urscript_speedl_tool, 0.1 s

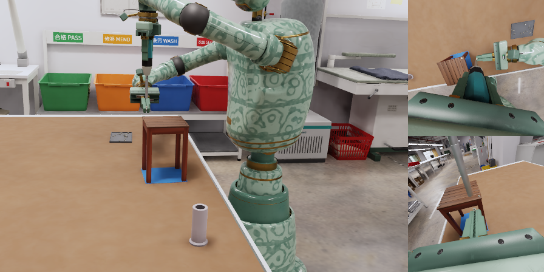R -195 379 1601, 19 34 -92, -98 0 -20, 2. L -192 184 1586, 0 100 0, 22 0 97, 34. Base. Camera 588, 1 28 96, 100 -5 0

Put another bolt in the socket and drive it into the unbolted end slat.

speedl(in_tool([0.000, 0.000, 0.000, 0.00, 0.00, 0.00]), a=5) # right
rq_move(254) # right
speedl(in_tool([-0.002, 0.014, 0.060, 0.00, 0.00, 0.00]), a=5) # left
rq_move(255) # left
set_base([0.000, 0.000, 0.00])
